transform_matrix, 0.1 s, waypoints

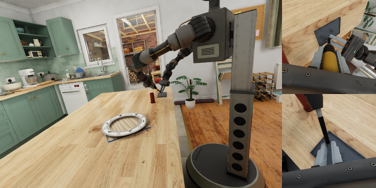R 559 -74 48, 11 60 -79, 98 -18 0, 13. L 575 21 129, -12 -70 -70, 5 -71 70, 30. Base. Camera -186 1061 440, 65 -71 -28, -76 -63 -15
right matrix: 0.140 0.984 0.111 0.559 0.776 -0.178 0.605 -0.074 0.615 0.001 -0.789 0.048; gripper: 0.013
left matrix: 0.991 0.049 -0.122 0.575 -0.051 -0.712 -0.700 0.021 -0.121 0.701 -0.703 0.129; gripper: 0.030
base: 0.000 0.000 0.000

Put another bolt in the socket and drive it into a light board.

right matrix: 0.134 0.984 0.114 0.559 0.778 -0.176 0.603 -0.075 0.614 0.008 -0.790 0.049
left matrix: 0.991 0.049 -0.121 0.575 -0.051 -0.711 -0.701 0.020 -0.121 0.701 -0.703 0.129; gripper: 0.001
